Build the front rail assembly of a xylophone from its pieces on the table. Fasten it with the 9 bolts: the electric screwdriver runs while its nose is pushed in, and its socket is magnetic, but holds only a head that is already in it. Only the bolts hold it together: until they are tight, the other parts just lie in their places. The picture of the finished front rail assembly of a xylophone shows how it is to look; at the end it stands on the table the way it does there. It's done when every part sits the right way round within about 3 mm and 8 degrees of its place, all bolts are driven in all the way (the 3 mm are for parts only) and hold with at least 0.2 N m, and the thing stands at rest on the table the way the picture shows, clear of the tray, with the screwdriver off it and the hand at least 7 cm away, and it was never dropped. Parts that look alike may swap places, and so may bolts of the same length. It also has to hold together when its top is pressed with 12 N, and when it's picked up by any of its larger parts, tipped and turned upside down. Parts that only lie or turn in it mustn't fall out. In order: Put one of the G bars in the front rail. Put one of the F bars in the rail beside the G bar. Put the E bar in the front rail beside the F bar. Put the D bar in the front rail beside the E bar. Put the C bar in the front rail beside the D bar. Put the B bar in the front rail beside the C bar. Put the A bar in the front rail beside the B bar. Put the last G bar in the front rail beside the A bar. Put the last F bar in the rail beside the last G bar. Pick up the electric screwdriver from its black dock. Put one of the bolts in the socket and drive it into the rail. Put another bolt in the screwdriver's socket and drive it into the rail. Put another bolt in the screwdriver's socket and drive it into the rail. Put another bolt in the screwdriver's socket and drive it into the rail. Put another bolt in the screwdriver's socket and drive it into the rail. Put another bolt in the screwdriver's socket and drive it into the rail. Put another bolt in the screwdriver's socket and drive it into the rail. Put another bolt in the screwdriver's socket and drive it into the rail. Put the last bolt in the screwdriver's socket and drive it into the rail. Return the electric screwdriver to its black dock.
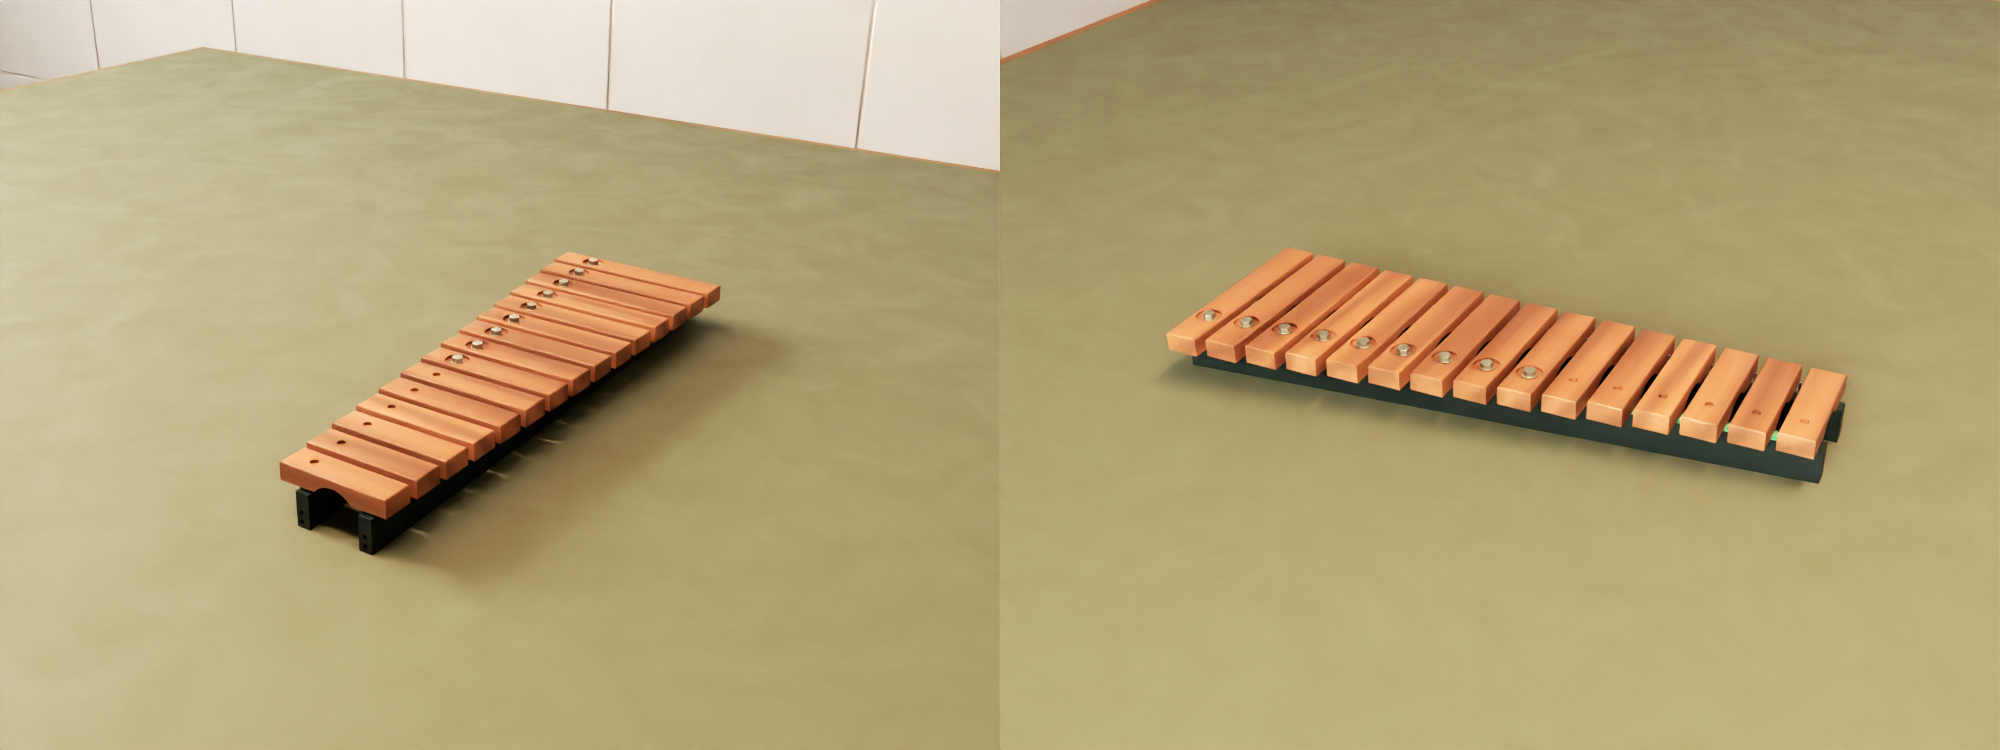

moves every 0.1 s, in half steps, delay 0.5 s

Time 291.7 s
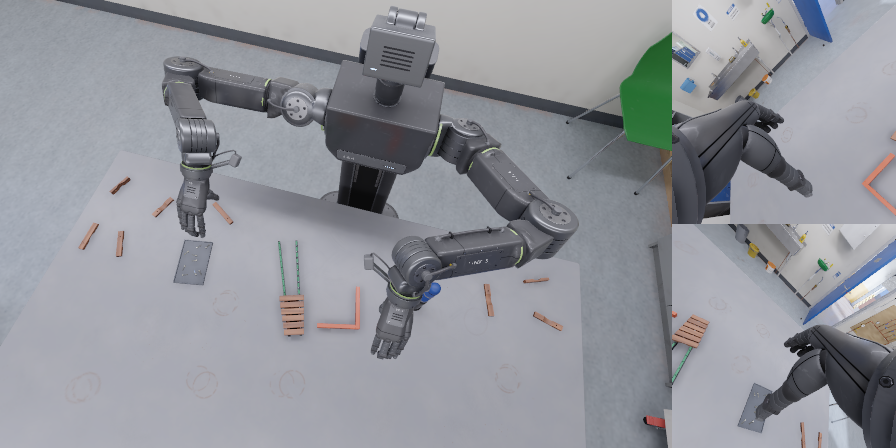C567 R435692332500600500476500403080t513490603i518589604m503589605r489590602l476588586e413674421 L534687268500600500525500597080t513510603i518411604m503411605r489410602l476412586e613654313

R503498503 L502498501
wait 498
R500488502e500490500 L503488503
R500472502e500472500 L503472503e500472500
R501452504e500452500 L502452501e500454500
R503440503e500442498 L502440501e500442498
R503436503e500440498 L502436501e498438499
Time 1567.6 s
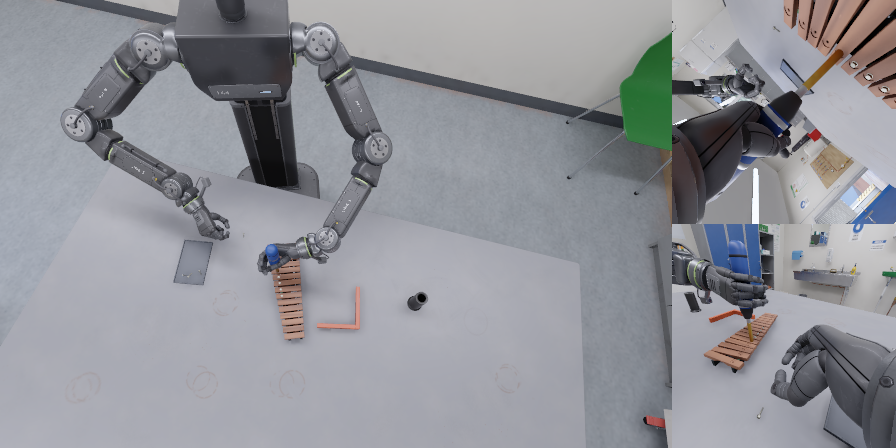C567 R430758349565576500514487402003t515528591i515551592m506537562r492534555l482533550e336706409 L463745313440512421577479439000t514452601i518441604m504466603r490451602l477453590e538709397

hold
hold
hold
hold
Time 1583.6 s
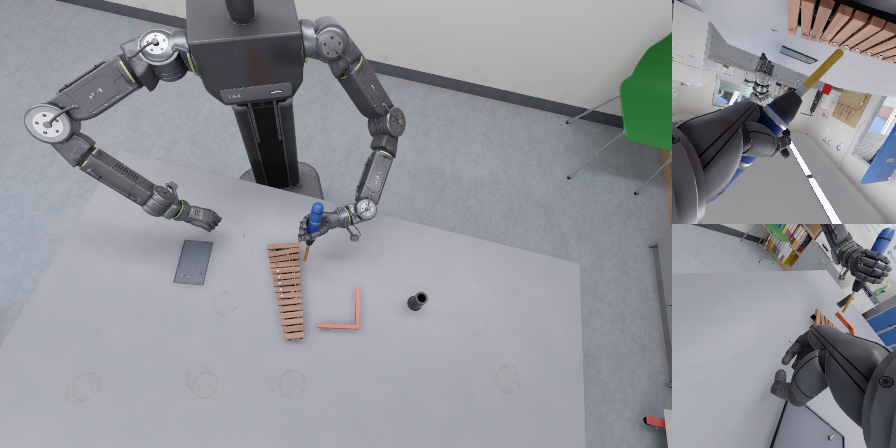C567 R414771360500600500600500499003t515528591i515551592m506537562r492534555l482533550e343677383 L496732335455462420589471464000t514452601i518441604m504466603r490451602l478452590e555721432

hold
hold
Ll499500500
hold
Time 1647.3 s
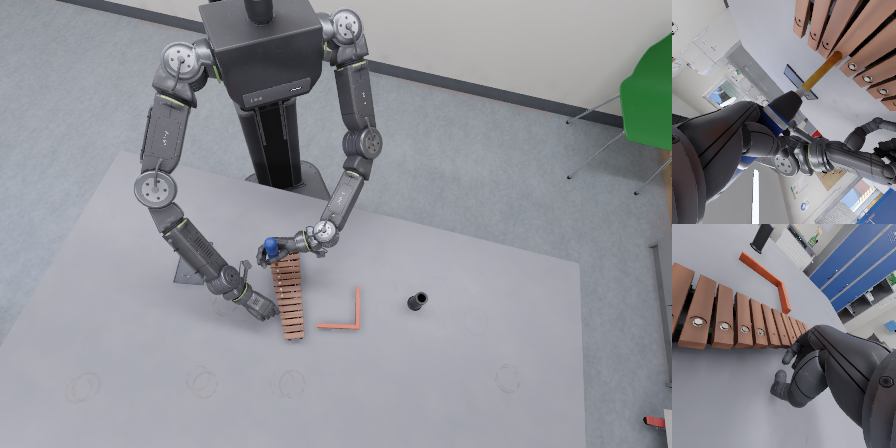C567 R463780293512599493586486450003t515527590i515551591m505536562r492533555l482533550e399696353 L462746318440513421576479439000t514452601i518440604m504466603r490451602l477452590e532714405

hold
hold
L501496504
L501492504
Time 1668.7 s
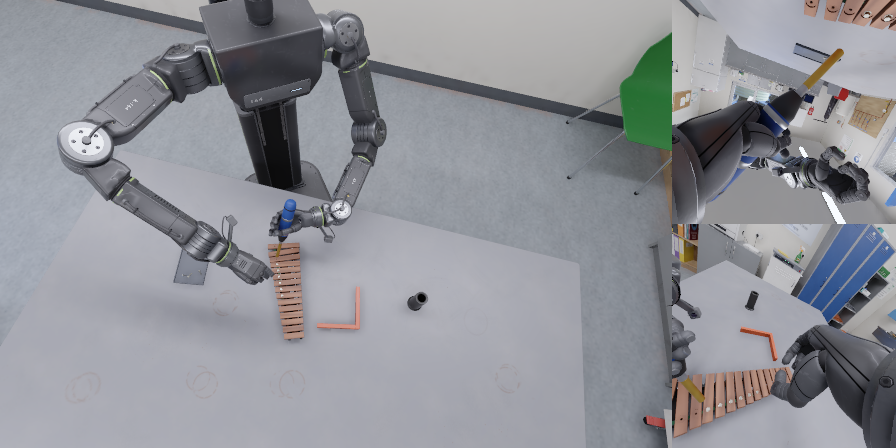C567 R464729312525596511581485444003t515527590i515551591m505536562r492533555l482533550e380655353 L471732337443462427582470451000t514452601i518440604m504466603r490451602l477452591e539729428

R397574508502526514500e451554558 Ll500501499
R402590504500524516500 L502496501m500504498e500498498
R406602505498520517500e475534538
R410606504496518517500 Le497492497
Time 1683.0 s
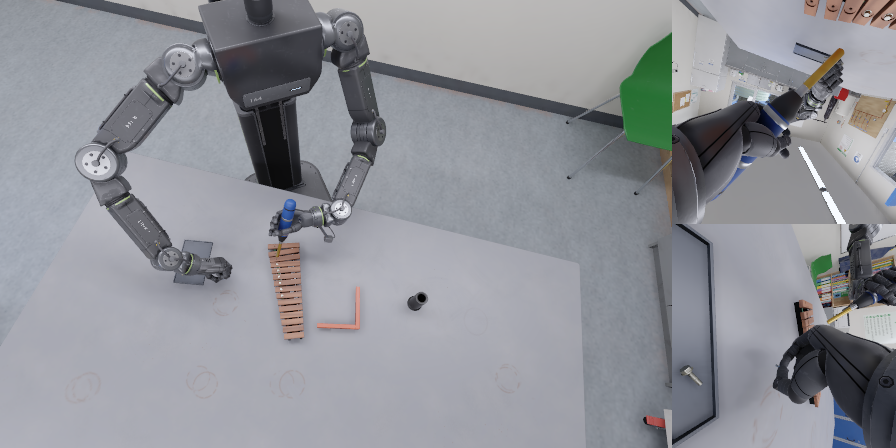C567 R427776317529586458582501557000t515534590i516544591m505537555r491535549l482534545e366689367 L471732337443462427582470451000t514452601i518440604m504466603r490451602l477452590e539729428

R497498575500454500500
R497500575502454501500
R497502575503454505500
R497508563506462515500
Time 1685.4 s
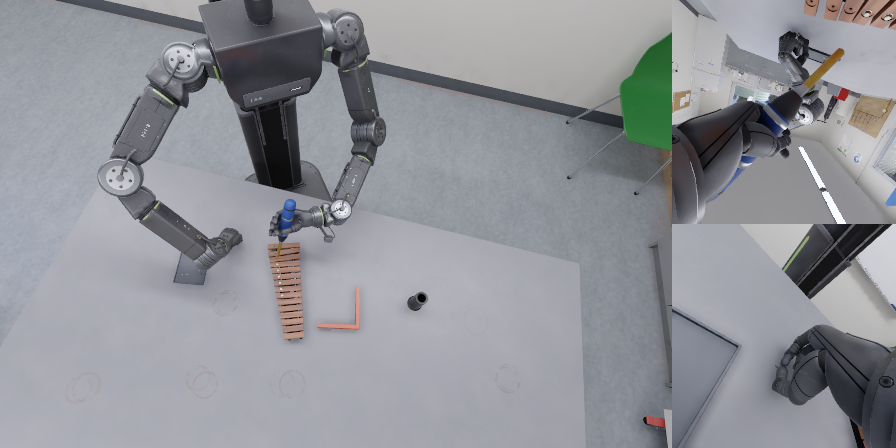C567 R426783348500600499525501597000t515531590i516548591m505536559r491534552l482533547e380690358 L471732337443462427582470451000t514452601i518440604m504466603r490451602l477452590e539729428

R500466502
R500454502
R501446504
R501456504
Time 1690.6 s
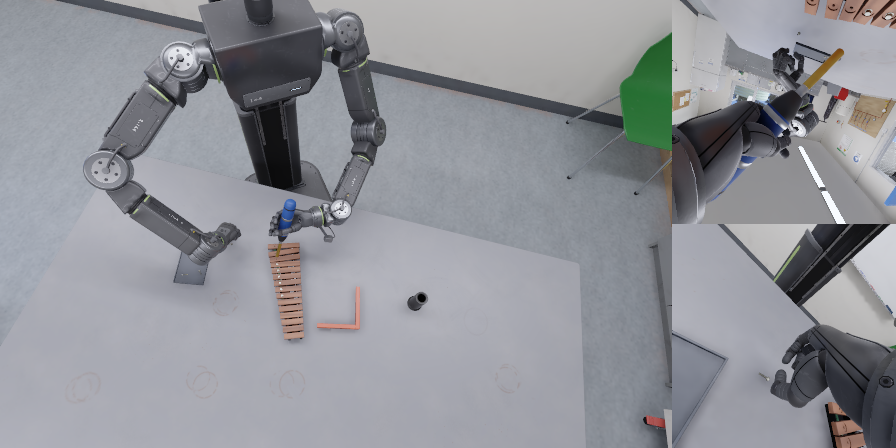C567 R427773348502600499527500596003t515528590i515552591m505536562r491534556l482533550e375685359 L471732337444462427583471452000t514452601i518440604m504466602r490451602l478453590e539729428

R550496508500546485500 L495440497520490513500
R545492505503546487500 L495444497520490513500l501500500
R542490502505546486500 L495446495520490513500
R539490498505548488500 L495448495520490513500
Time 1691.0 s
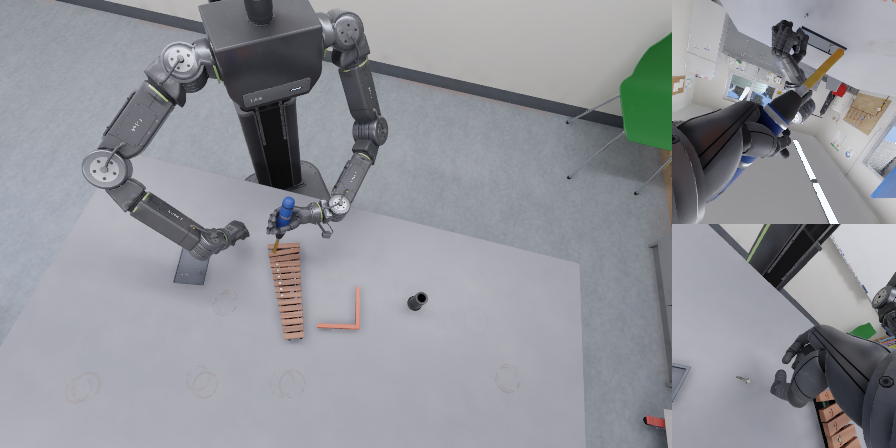C567 R434773350508600498545498590003t515528590i515552591m505536562r491534556l482533550e373686360 L470726336447464423585477453000t514452601i518440604m504466602r490451602l478453590e541728428

R535492499505548488500 L495452495520490513500l501501500
R531492498506548490500 L497456495520490513500
R528492497506546492500 L497460495520490513500
R524492496506546492500 L497464495520490513500
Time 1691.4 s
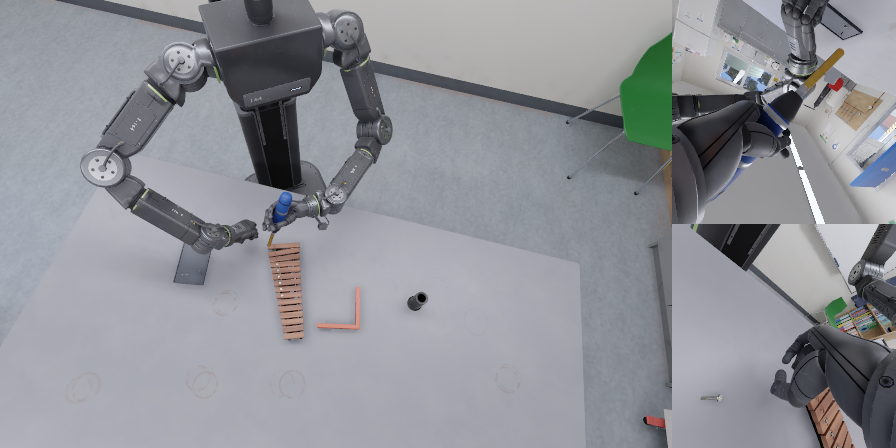C567 R444773351515599496569492572003t515528590i515552591m505536562r491534556l482533550e371687362 L469715334456471415590491456000t514452601i518440604m504466602r490451602l477452590e544727428

R521492495507546494500 L495470497520490513500l500501500
R517494494509548494500 L495474497519490512500
R513494493509548494500 L497478497521490511500
R508494492509546496500 L497484495522490513500
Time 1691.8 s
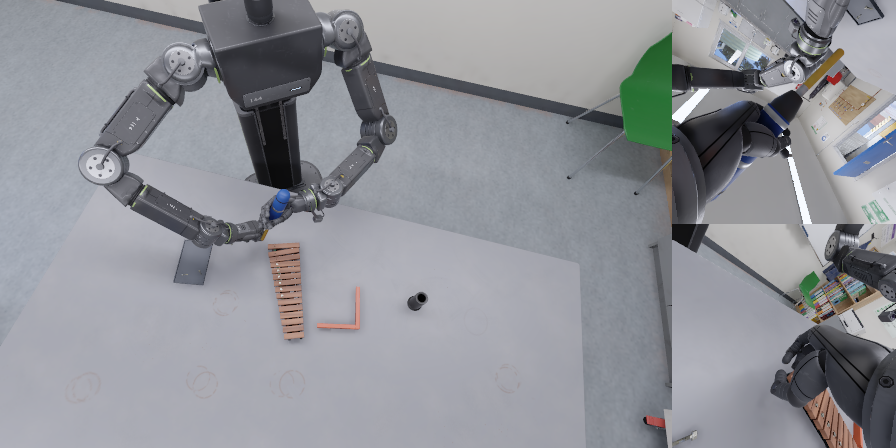C567 R450771350520598495586486550003t515528590i515552591m505536562r491534556l482533550e369688364 L468708333463479410592503462000t514452601i518440604m504466602r490451602l478452590e547724425

R506494490509546496500 L497488495522490513500
R503496489510546498500 L495494495520490513500
R502498491510546498500 L495498495520490513500
R498498490510546498500 L497506495520490513500m500504499
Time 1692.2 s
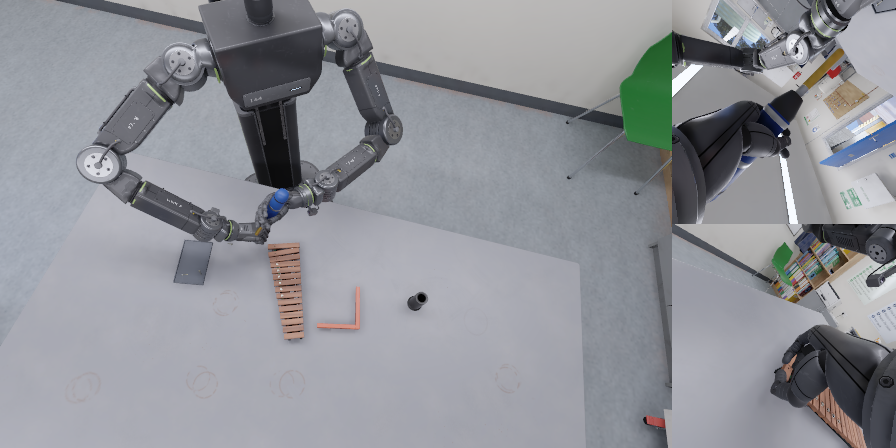C567 R453771349521598494595481523003t515528590i515552591m505536562r491534556l482533550e368688366 L468703331470487405594515468000t514452601i518440604m504466602r490451602l477452591e550720422

R492498492508546500500 L497510495522490513500
R485500491509546502500e513478484 L497516495521490511500m500504498
R483504490509546502500 L495520495521488511500
R479506491509546504500e490506509 L495526495520488513500m500505497
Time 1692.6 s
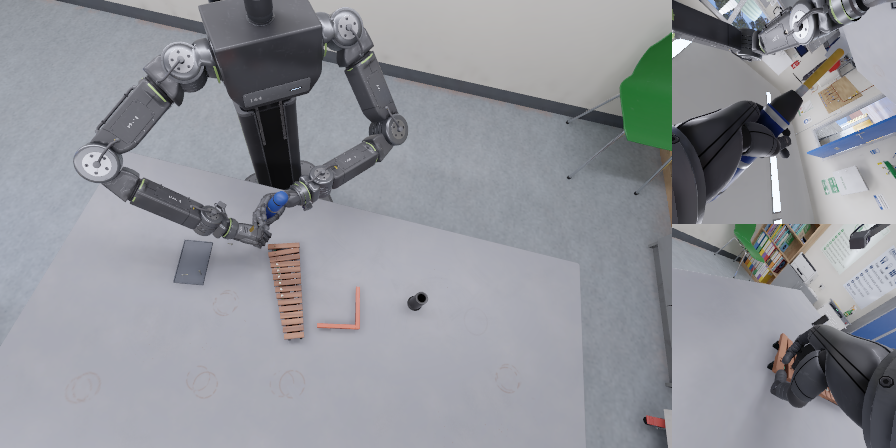C567 R454770347522597494597478495003t515528590i515552591m505536562r491534556l482533550e367685365 L467702330477497403594525477000t514452601i518440604m504466602r490451602l477453591e552715419

R476506496509546504500 L494530493520490513500
R473504499509546504500e480514520 L494534493520490513500
R471504499509546504500 L496538493522490513500
R465506501510546506500 L497544495522490513500
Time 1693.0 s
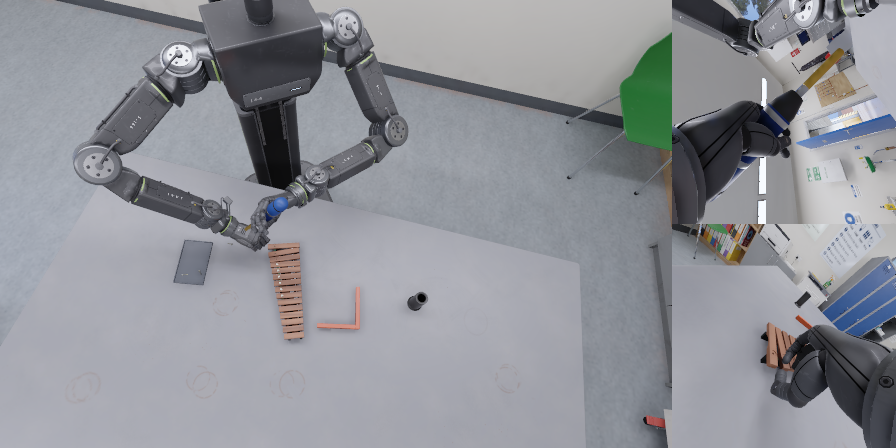C567 R452770345521598494592478467003t515528590i515552591m505536562r491534556l482533550e371679360 L466705328483507402593535486000t514452601i518440604m504466603r490451602l477453590e552714417

R463506501510546506500 L497548495522490513500
R460506504508546506500 L495548495520490513500
R456506507508546508500 L496552493520488513500
R453506510508546508500 L494554493520490513500
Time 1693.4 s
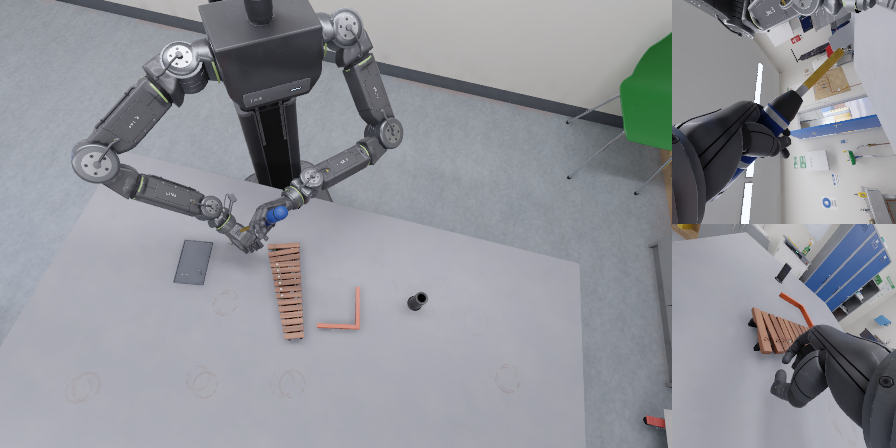C567 R448771343517598494579483442003t515528590i515552591m505536562r491534556l482533550e369680362 L465711326488517402590543496000t514453601i518440604m504466603r490451602l477453590e549716417

R452506512507546511500 L496556493521490511500
R448506515507546513500 L497552495519490512500
R447504518505544513500 L501548496517490510500
R451502519505540513500 L501538498515492509500
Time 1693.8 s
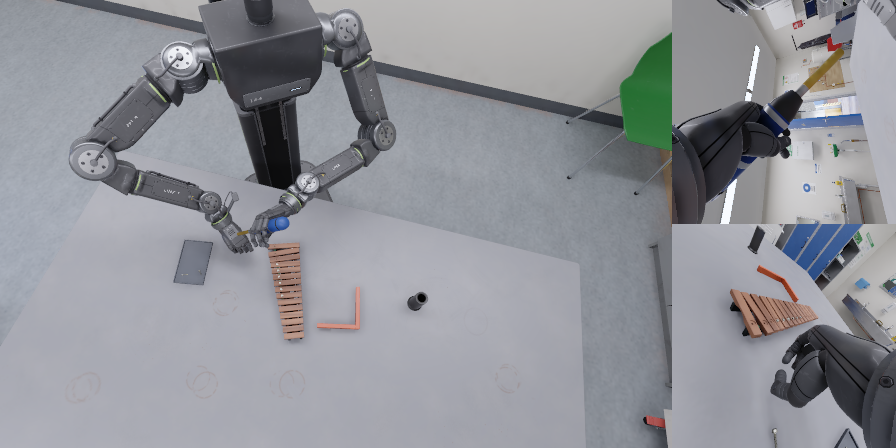C567 R441773343512599496561489421003t515528590i515552591m505536562r491534556l482533550e366681365 L465720324492529405586550508000t514453601i518440604m504466603r490451602l477453590e544721418

R457500517505534511500 L500528500512496505500
R472500511502522508500 L499516502507498504500
R485500508501512504500
hold
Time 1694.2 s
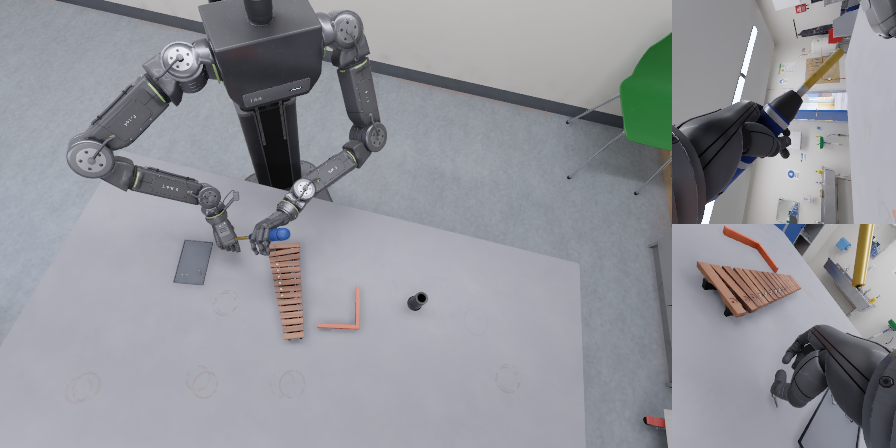C567 R432774345506600498537496407003t515528590i515552591m505536562r491534556l482533550e364682367 L464730323495539408581555519000t514453601i518440604m504466603r490451602l477453590e538725421

hold
hold
hold
Ll501500500
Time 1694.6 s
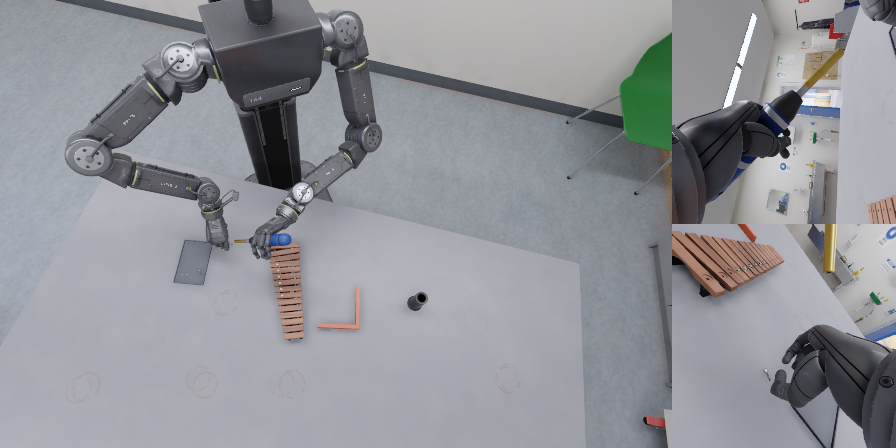C567 R425774347500600500520500402003t515528590i515552591m505536562r491534556l482533550e362682369 L464735322496544410579557524000t514453601i518440604m504466603r490451602l477453590e535727422

R500498502
hold
Lt499488494l500501500
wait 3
Ll500499500
hold
hold
Ll501501500
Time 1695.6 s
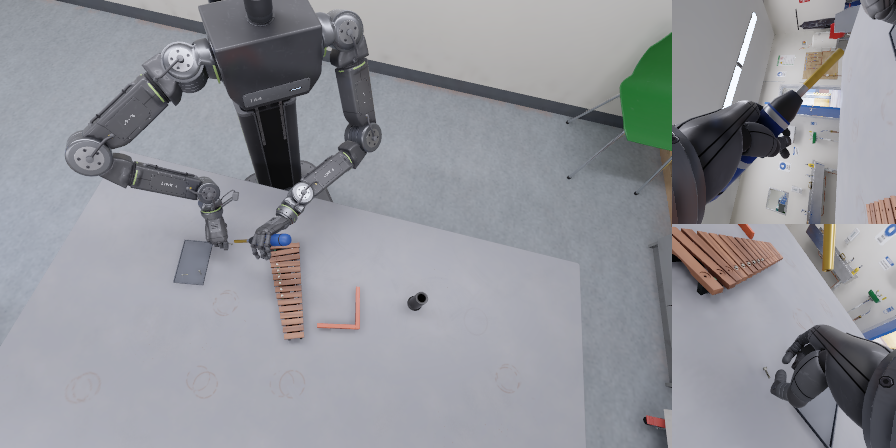C567 R424775347500600500519500402003t515528590i515552591m505536562r491534556l482533550e362682369 L464736322496544410579557524000t514453601i518440604m504466603r490451602l477452591e534727422

hold
hold
hold
hold
hold
Lm500505497
Ll500501500
hold
hold
Lm500504498
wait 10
R502502501
R502512501
R505524503
R505534503500502500500
R507536502e525522483
R504532501
R502524501
R500514502
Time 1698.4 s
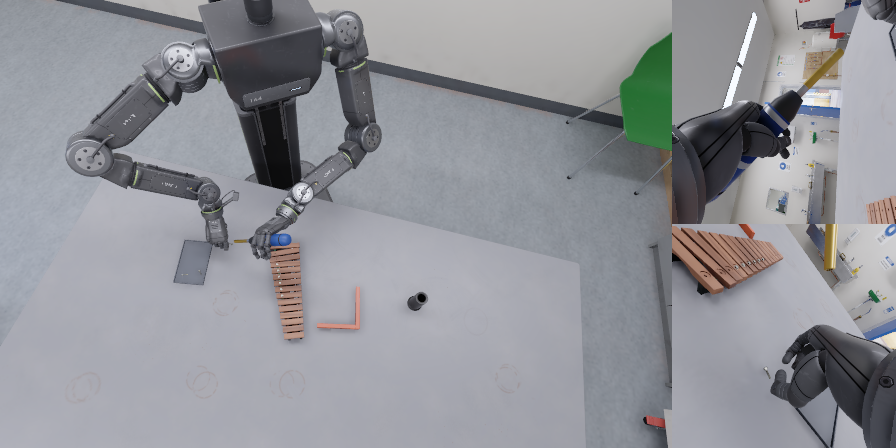C567 R425775347500600500519500402003t515528590i515552591m505536562r491534556l482533550e363683368 L464736322496544410579557524000t514453601i518440604m504466603r490451602l477452591e534727422

hold
hold
Rt500501501i500500501
Rt500502500
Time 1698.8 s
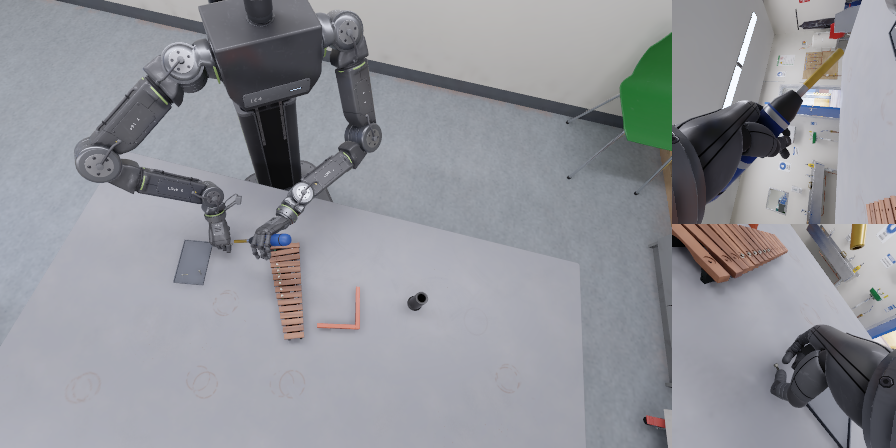C567 R425782347500600500518501402003t515528590i515552591m505536562r491534556l482533550e366686366 L464736322496544410579557524000t514453601i518440604m504466603r490451602l477452591e535728422

Rt500505498i500497499m500500499r500500499l501500499
Rt501507497i501494498m500500497r500500497l501500498
Rt501507497i501493497
Rt500504499i500496499m500500497l501500498
Rt500504499i500497499m500500497r500500498l501500498
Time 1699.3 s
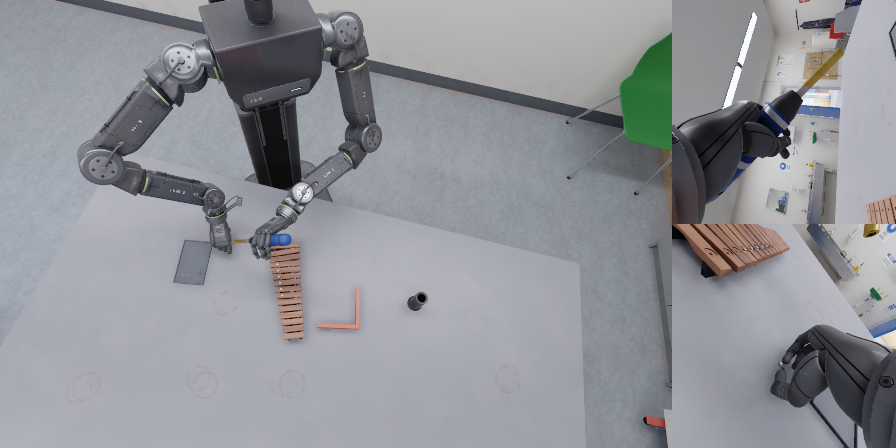C567 R425783347500600500518500402003t515528590i515552591m505536562r491534556l482533550e367687366 L464736322496544410579557524000t514453601i518440604m504466603r490451602l477452591e535728422

Ri500496499r500500498
Rm500500497r500500498l500500498
Rt500503499r500500498l500500498
Rt500501500i500498499m500500497r500500498
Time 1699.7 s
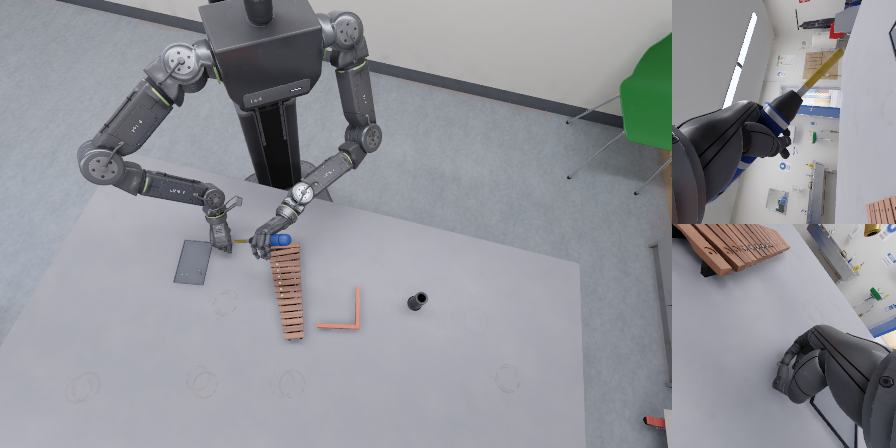C567 R425784347500600500518500402000t515534588i516547589m505536560r491534553l482533548e367687366 L464736322496544410579557524000t514453601i518440604m504466603r490451602l477452591e535728422

Rt500500501i500499500m500501498r500501498l500501499
Rt500499501i500500501m500501500r500501499
Rm500500502r500501500l500501501
Ri500501500m500500503r500500502l500500502
Rm500500503r500500503
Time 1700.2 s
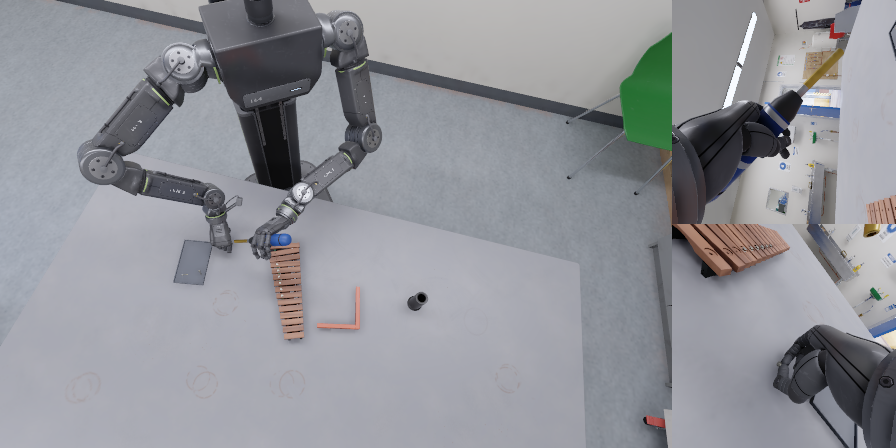C567 R425783347500600500518500402000t515535588i516546590m505536556r492534551l483533546e367687366 L464736322496544410579557524000t514453601i518440604m504466603r490451602l477452591e535728422

Rm500500503l500500502
Rt500497501m500500503r500500502l500500502
Rr500500502
Ri500501501m500500502
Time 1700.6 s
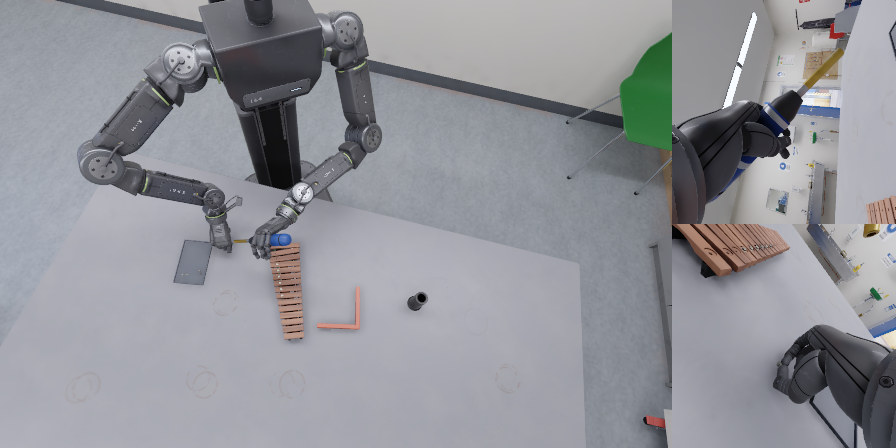C567 R425783347500600500518500402000t515534589i516546591m505537555r492534549l482534545e367687366 L464736322496544410579557524000t514453601i518440604m504466603r490451602l477452591e535728422

Rl500500501
Rt500501500i500500501
R500500502t500504499i500498500
Rt500505498i500497499m500500498r500500498l500500498
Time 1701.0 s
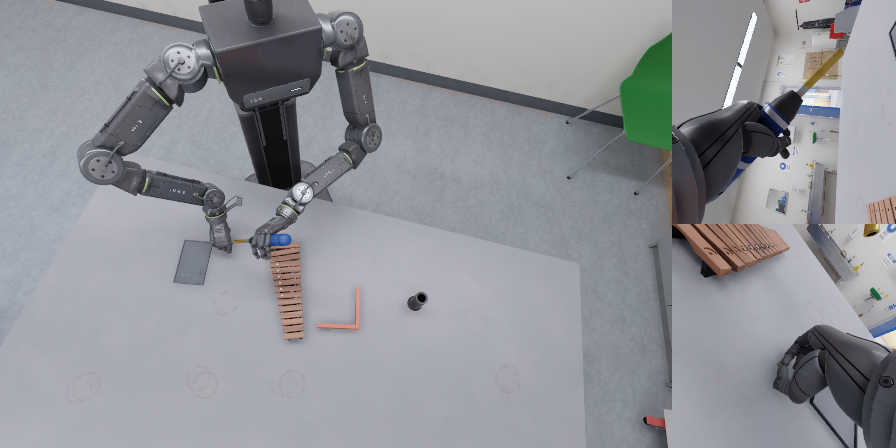C567 R425783347500600500518500402000t515534589i516547591m505537558r492534552l482533547e367687366 L464736322496544410579557524000t514453601i518440604m504466603r490451602l477452591e535728422

Rm500500497
Rr500500498
Rm500500497r500500498l500501498
Rr500500498
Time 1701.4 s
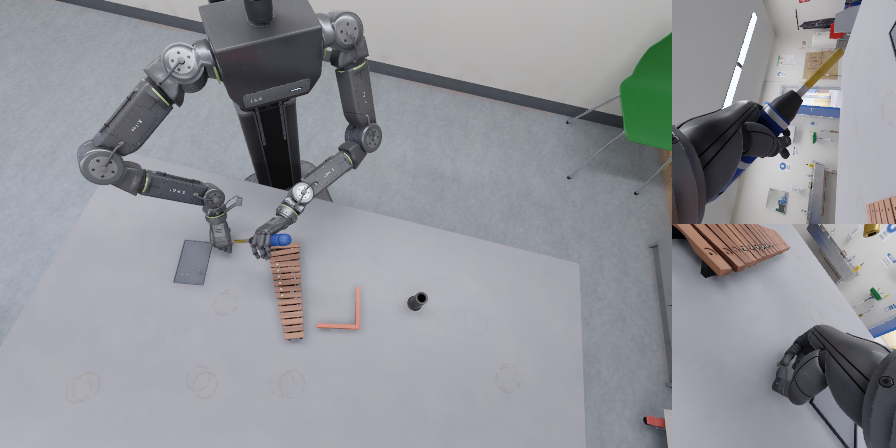C567 R425783347500600500518500402000t515532590i516547591m505537561r492534554l482533548e367687366 L464736322496544410579557524000t514453601i518440604m504466603r490451602l477452591e535728422

Rm500500498r500500498
Rr500501498l500500499
hold
Rt500502500m500500499
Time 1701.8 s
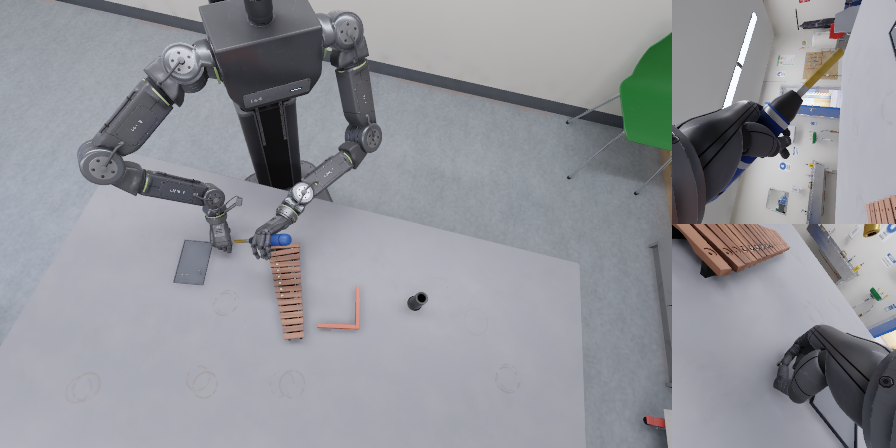C567 R425783347500600500518500402000t515535589i516546591m506537558r492534552l482533547e367687366 L464736322496544410579557524000t514453601i518440604m504466603r490451602l477452591e535728422

hold
hold
hold
hold
hold
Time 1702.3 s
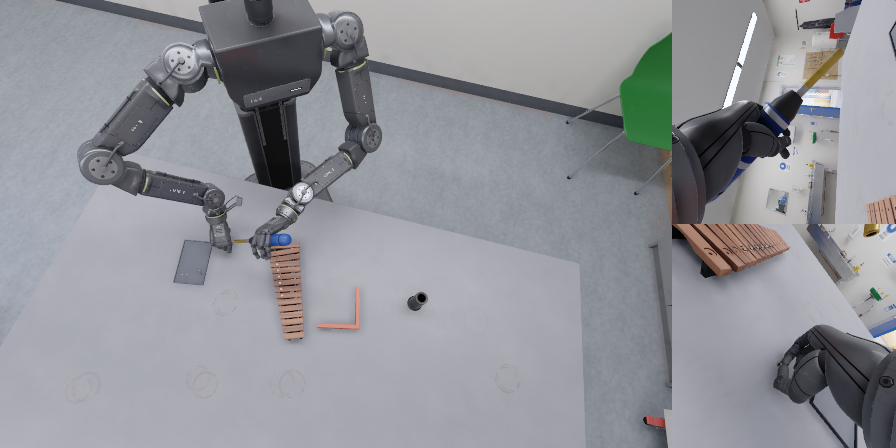C567 R425783347500600500518500402000t515535589i516546591m506537556r492535549l482534545e367687366 L464736322496544410579557524000t514453601i518440604m504466603r490451602l477452591e535728422

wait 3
Rt501502499
hold
hold
R500500502500500498500
R500498502502500491500
R499496502504500483500
R499494502504500474500
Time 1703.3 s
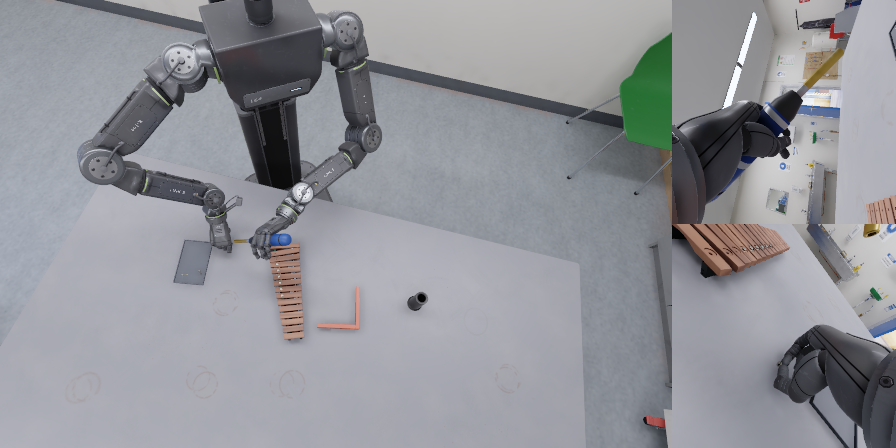C567 R425783347500600500518500402000t514535590i516546591m506537555r492535549l482534545e367687366 L464736322496544410579557524000t514453601i518440604m504466603r490451602l477452591e535728422

R496492501505500472500
R496492501505500470500i501497499
R496488501506500467500t500502499 L500494506498502499500
R496482501506500466500 L492490517492508494500t498488494
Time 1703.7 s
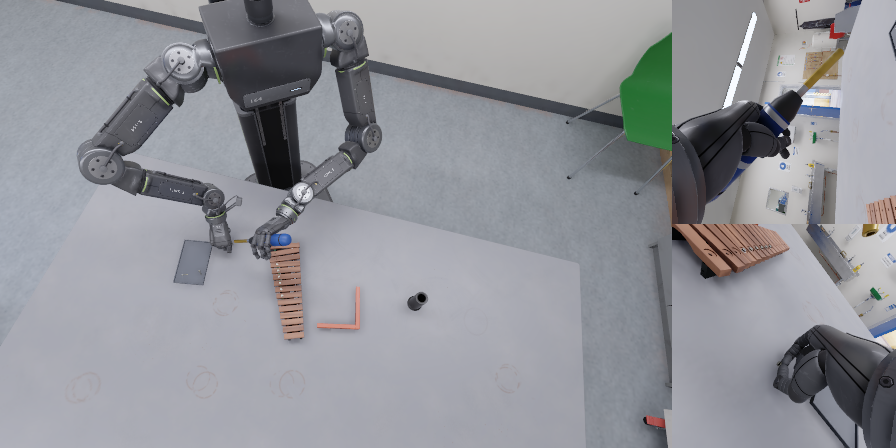C567 R425783347501600501518500402000t515535589i516546591m506537555r492535549l482534545e366687366 L464736322496544410579557524000t514453601i518440604m504466603r490451602l477452591e535728422

R497478503505502462500 L485482529484514487500
R497476505502504460500 L479476538479520481500
R496478507500510459500 L476474543474524478500
R497480511498514459500t500503499 L477472545472526478500
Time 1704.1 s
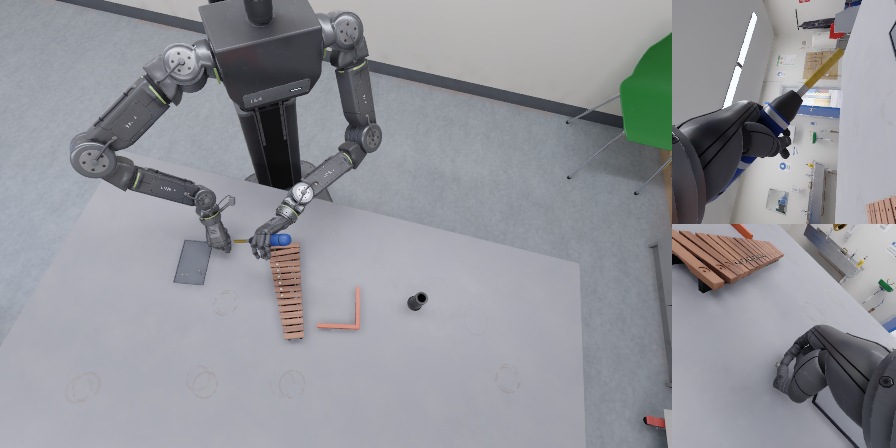C567 R425783347517599504518501402000t515535590i516546591m506537555r492535549l482534545e362685370 L464736322496544410579557524000t514453601i518440604m504466603r490451602l477452591e535728422

R502484514496516462500e485512529 L477476541474526480500
R508488515496514468500e484524541 L484480533481520484500
R503490512496512478500e478532557 L488484524487514489500
R504492509496510483500i500497498e478538568 L492488518492510492500
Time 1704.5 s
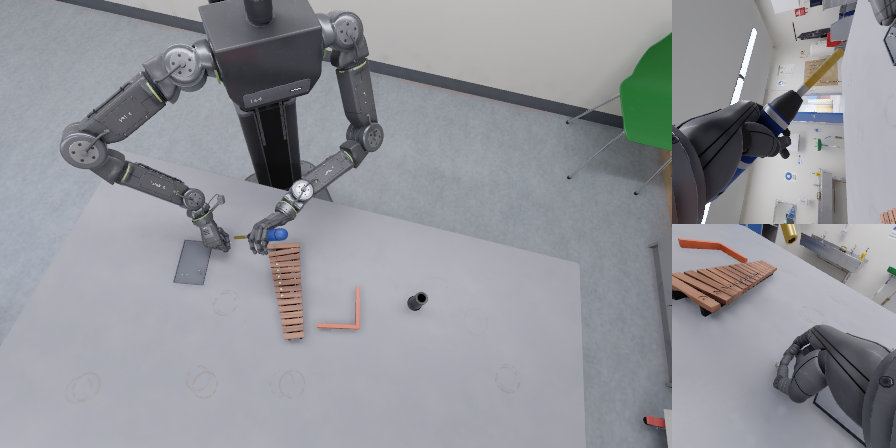C567 R425779347538592506517500401000t515535590i516546591m506537555r492535549l482534545e356683376 L461733326492538408583553515000t514453601i518440604m504466603r490451602l477452591e537728423

R500492506496510485500e479542578 L492490517492508494500
R500492506496512483500e482552598 L493490514492508494500
R498490507493518479500e486572638
R494488508491522473500e505592678 L500496506
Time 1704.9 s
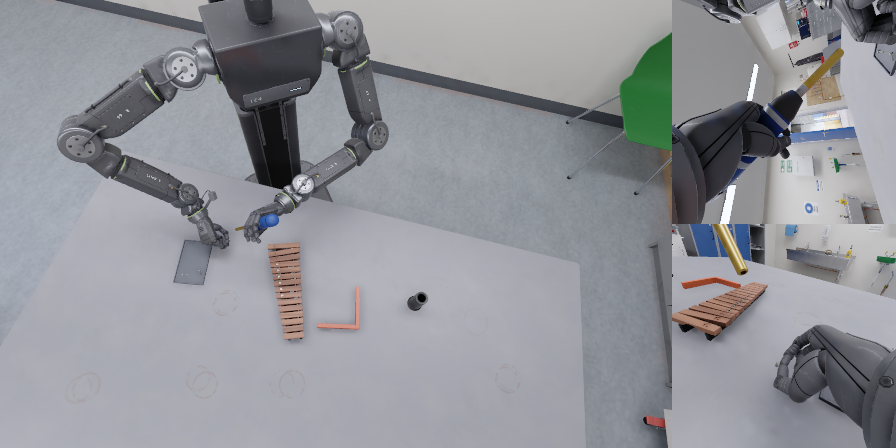C567 R426776349558582501508495400000t515535590i516546591m506537555r492535549l482534545e353685381 L457729332483524405590543495000t514453601i518440604m504466603r490451602l477452591e540726423

R488488509489524474500e534604706
R487490507490522478500e587620726
R486494510493524479500
R487496514492526477500
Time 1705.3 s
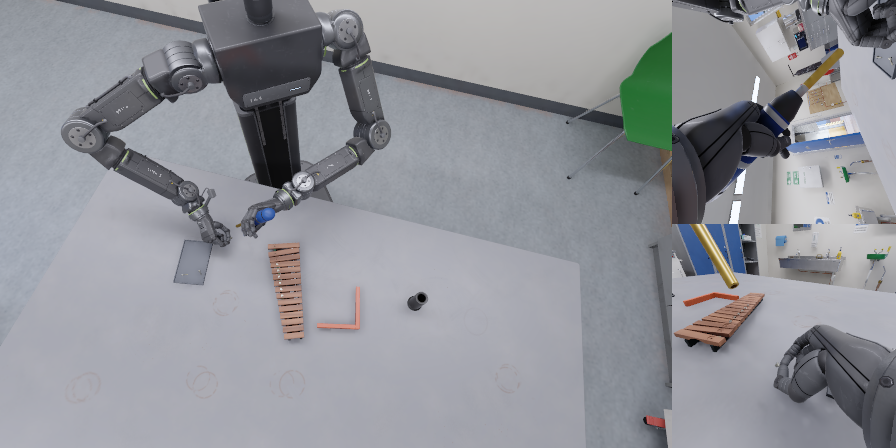C567 R427775350566575496502493400000t515535590i516546591m506537555r492535549l482534545e350691394 L455727335479520404591538487000t514453601i518440604m504466603r490451602l477452591e542725423

R492494518491528471500
R501490518490528468500e657556598
R504488517489528466500e628534564
R504488515490526468500e600520544
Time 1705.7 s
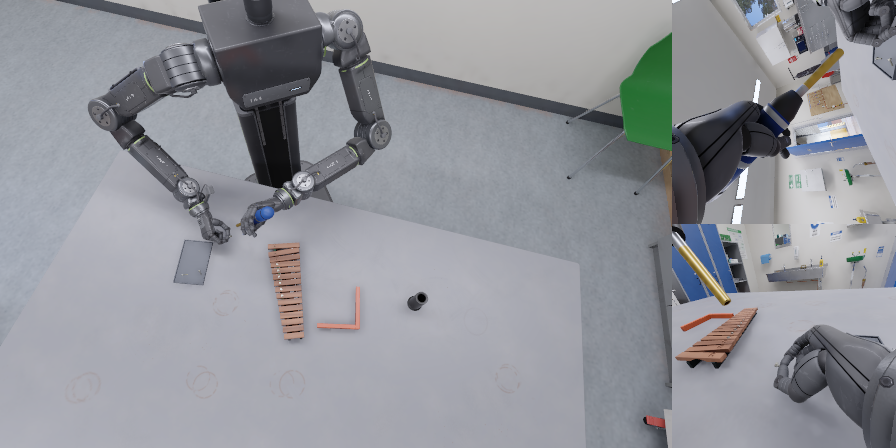C567 R427773350575565487491490401000t515535590i516546591m506537555r492535549l482534545e353708425 L455727335478519404592537486000t514453601i518440604m504466603r490451602l477452591e542725423

R503490512491522473500
R502492508494514483500 Ll500500499
Re522502507
hold
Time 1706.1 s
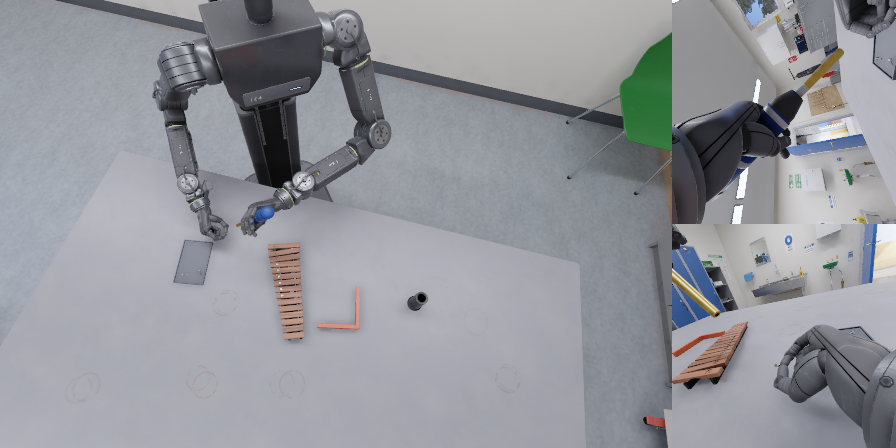C567 R425771352581551471473488404000t515535590i516546591m506537555r492535549l482534545e382724454 L455727335478519404592538486000t514453601i518440604m504466603r490451602l477452591e542725423

Ll501501500
hold
hold
hold
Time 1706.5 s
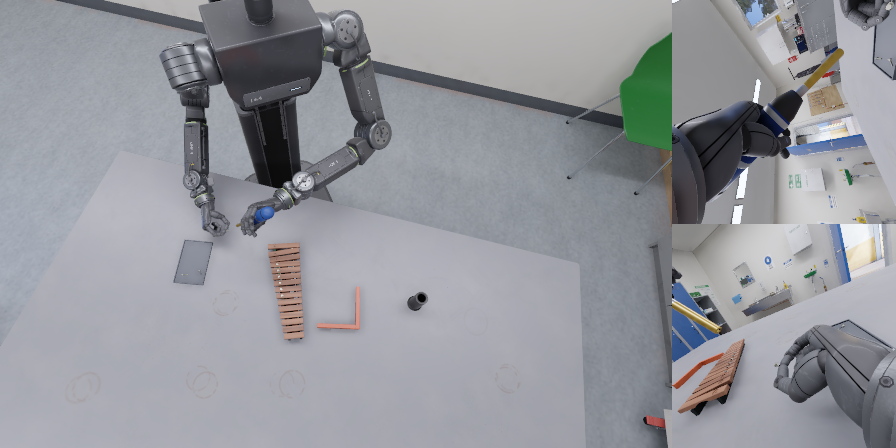C567 R426770354583536459460489409000t515535590i516546591m506537555r492535549l482534545e397727460 L455727335478519404592538486000t514453601i518440604m504466603r490451602l477452591e542725423

hold
hold
hold
Ll500501500
hold
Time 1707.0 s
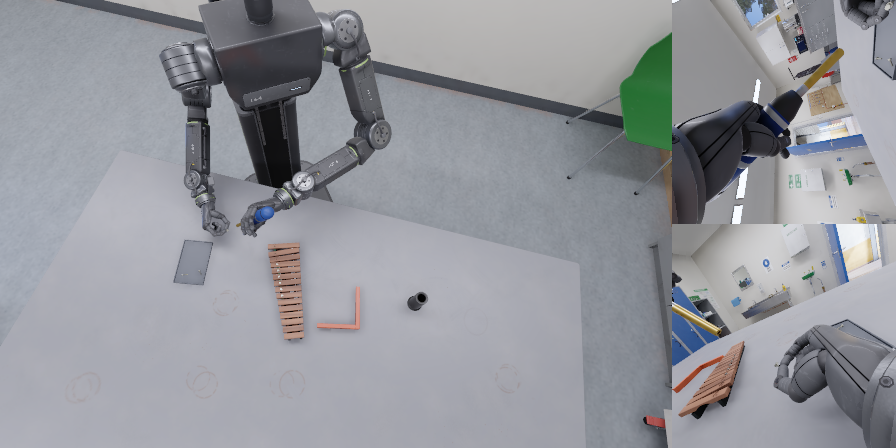C567 R426769354583534457458489410000t515535590i516546591m506537555r492535549l482534545e397727461 L455727335478519404592537486000t514453601i518440604m504466603r490451602l478452590e542725423

hold
Ll500499500
hold
hold
Ll500501500
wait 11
Ll501500500
hold
Rt501503499
Ll500501500
hold
hold
hold
Ll501500500
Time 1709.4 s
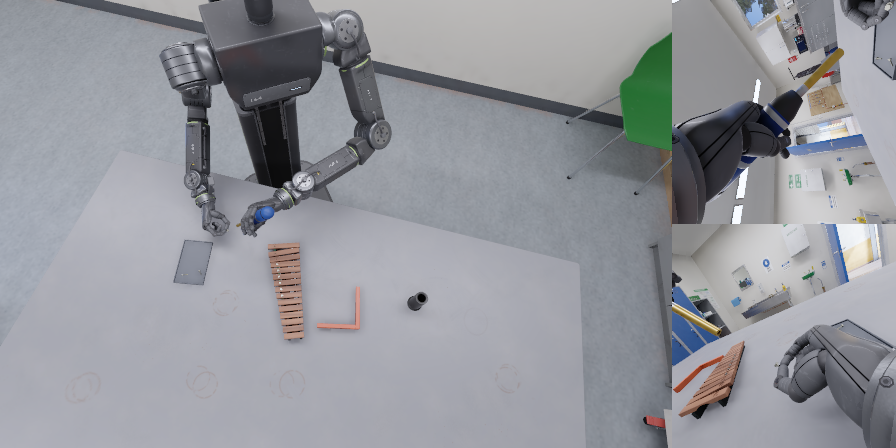C567 R426769354583534457458489410000t515535590i516546591m506537555r492535549l482534545e397727461 L455727335478519404592537486000t514453601i518440604m504466603r490451602l478452591e542725423

hold
hold
hold
Ll500501499
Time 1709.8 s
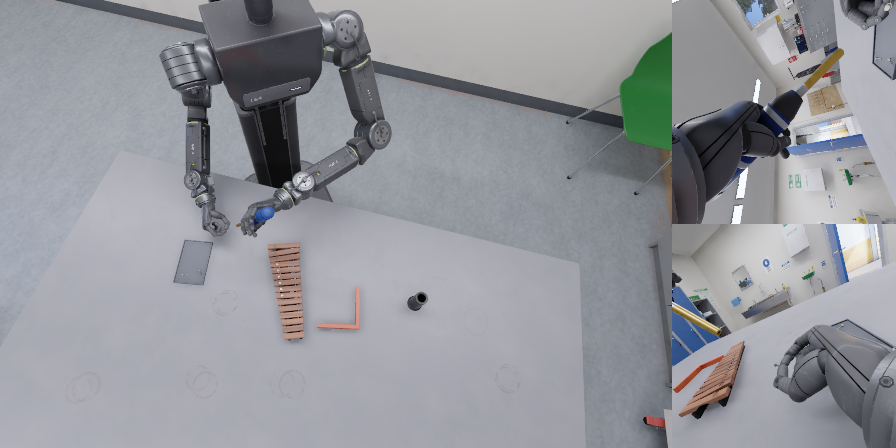C567 R426769354583534457458489410000t515535590i516546591m506537555r492535549l482534545e397727461 L455727335478519404592538486000t514453601i518440604m504466603r490451602l477452591e542725423

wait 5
Ri500497499 L499500504504496499500
Rt500503498 L497510505512486499500
L498520507520476497500
L498530509524468496500
L499534511528464495500
L497536511530462494500
L497536511530462494500
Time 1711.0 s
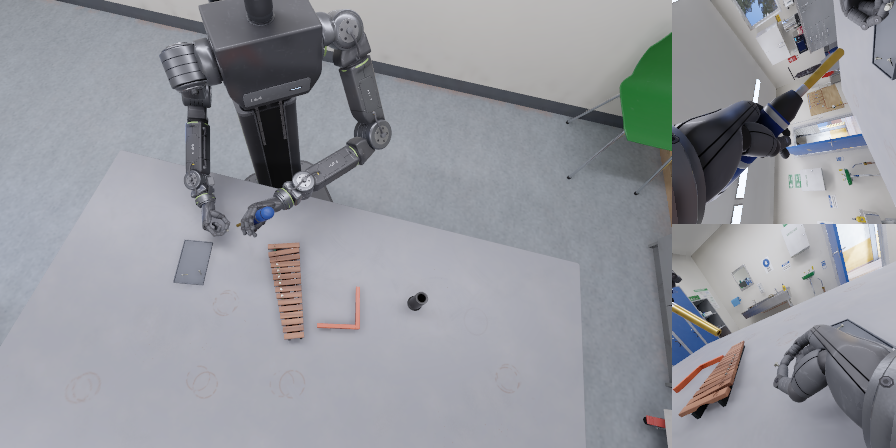C567 R426769354583534457458489410000t515535590i516546591m506537555r492535549l482534545e397727461 L455727335478519404592537487000t514453601i518440604m504466603r490451602l478453590e542725423

L495536512530462494500
L494536510530462496500
L492536508528464497500
L490534509524468496500e447512495
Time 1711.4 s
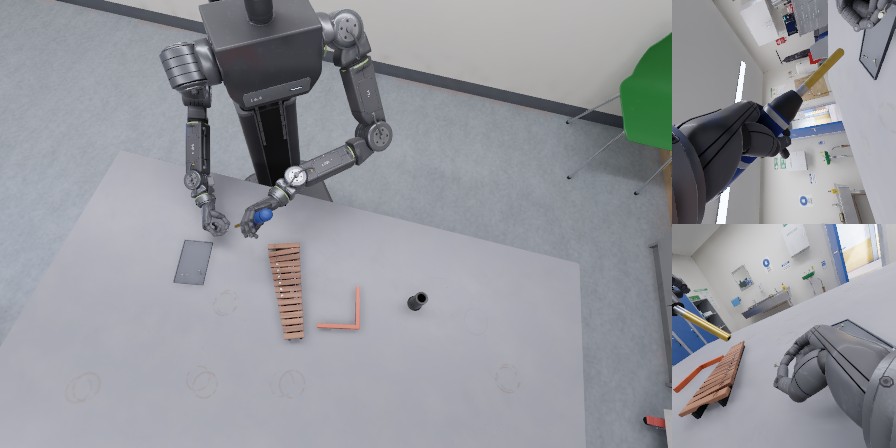C567 R426769354583534457458489410000t515535590i516546591m506537555r492535549l482534545e397727461 L455732336494531405593537507000t514453601i518440604m504466603r490451602l478453590e542723420

L485530512516480498500
L484524510510488498500
L487514507
hold
